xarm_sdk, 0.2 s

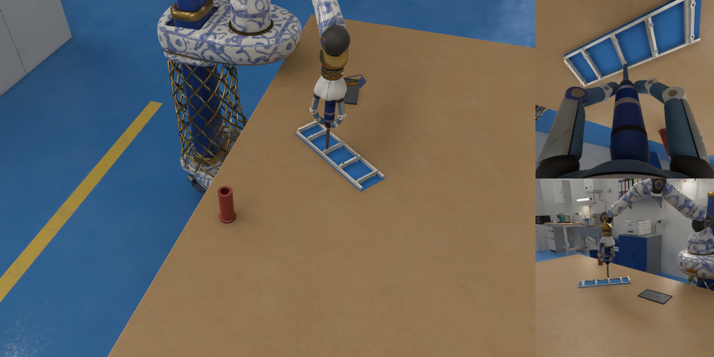R 444 -395 135, 0 -3 -100, 2 -100 3, 20, tips 0 -18 145, 19 12 145, -12 7 145. Base. Camera 670 -1548 1056, -24 67 -71, 94 33 -1
arm.set_servo_cartesian([443.6, -394.7, 134.8, 178.2, 0.1, 1.3])
arm.set_gripper_position(119)
arm.move_thumb(0.0, -17.6, 144.9)
arm.move_index(19.2, 11.8, 145.2)
arm.move_middle(-11.7, 7.4, 145.4)
base.move(0.0, 0.0, 0.0)

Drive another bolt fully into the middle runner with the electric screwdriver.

arm.set_servo_cartesian([443.5, -394.1, 130.7, 178.3, 0.3, 1.3])
arm.set_gripper_position(29)
arm.move_thumb(2.0, 9.8, 128.0)
arm.move_index(-14.8, -12.1, 116.4)
arm.move_middle(16.4, -9.5, 122.5)
base.move(0.0, -0.2, 0.0)
